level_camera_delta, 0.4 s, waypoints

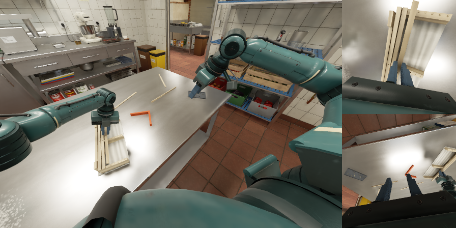R 102 256 418, -32 91 28, -65 0 -76, 40. L -338 464 375, -31 94 -14, 85 34 41, 10. Base. Head -24 42. Camera 536, 0 67 74, 100 0 0

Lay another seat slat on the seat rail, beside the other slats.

R500500500 L499506499500500500490
